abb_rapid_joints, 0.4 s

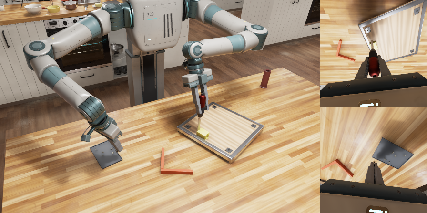R joints 79 63 -97 90 -76 69 86, 568 -402 66, -9 31 -95, -90 -43 -6, 2. L joints 83 13 -88 105 -117 96 -79, 607 -22 178, 35 5 -93, -17 99 -1, 32. Torso joints 709. Camera 1320 -555 820, -74 34 -58, 42 91 0
T_ROB_R: MoveAbsJ [78.6,62.6,-97.1,90.2,-76.3,69.4,86.2], vmax, fine, tool0;
T_ROB_R: g_MoveTo 1.7;
T_ROB_L: MoveAbsJ [83.1,12.8,-88.5,105.2,-117.5,95.7,-79.3], vmax, fine, tool0;
T_ROB_L: g_MoveTo 32.1;
Set_torso [709.4];

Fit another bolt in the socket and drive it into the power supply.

T_ROB_R: MoveAbsJ [76.8,53.0,-93.3,86.4,-72.7,71.4,46.4], vmax, fine, tool0;
T_ROB_R: g_MoveTo 0.0;
T_ROB_L: MoveAbsJ [82.8,12.8,-88.8,105.0,-117.7,95.5,-79.3], vmax, fine, tool0;
T_ROB_L: g_MoveTo 22.2;
